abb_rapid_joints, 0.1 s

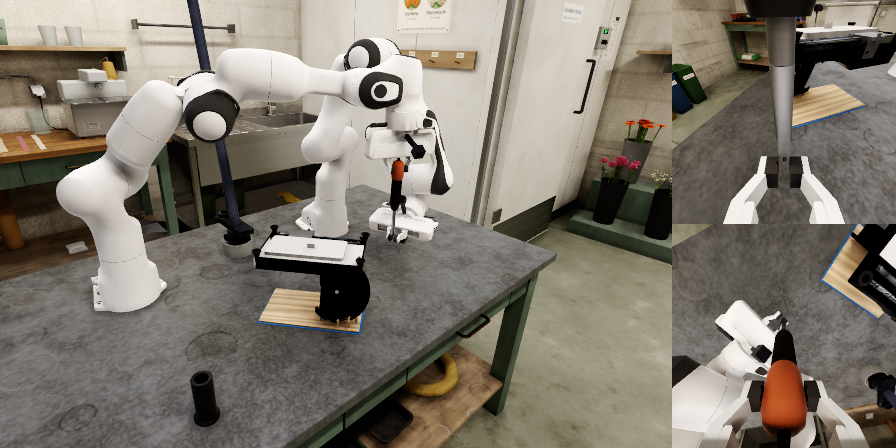R joints 43 42 27 59 -19 83 -93, 442 279 347, 2 0 -100, -34 -94 0, 34. L joints -13 14 -5 155 90 78 11, 436 291 130, 34 -91 -22, -94 -34 -1, 10. Camera 1133 -550 649, -69 60 -41, 65 76 2
T_ROB_R: MoveAbsJ [43.4,41.6,27.3,59.0,-18.9,82.6,-93.0], vmax, fine, tool0;
T_ROB_R: g_MoveTo 34.2;
T_ROB_L: MoveAbsJ [-12.6,13.9,-5.3,155.0,90.3,78.0,10.7], vmax, fine, tool0;
T_ROB_L: g_MoveTo 9.6;

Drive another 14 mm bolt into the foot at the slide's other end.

T_ROB_R: MoveAbsJ [44.0,42.1,27.2,56.5,-18.9,84.5,-93.2], vmax, fine, tool0;
T_ROB_R: g_MoveTo 0.1;
T_ROB_L: MoveAbsJ [-13.6,13.9,-6.4,155.1,88.3,78.6,10.6], vmax, fine, tool0;
T_ROB_L: g_MoveTo 9.8;
